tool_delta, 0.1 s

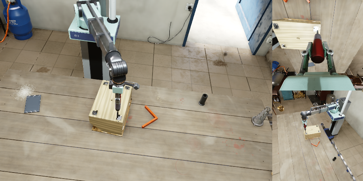R -17 988 791, 1 100 0, -7 0 -100, 31. Base. Camera 1339, 6 75 65, 100 -8 0

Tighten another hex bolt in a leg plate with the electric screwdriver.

R496500504500500500490 B500500500
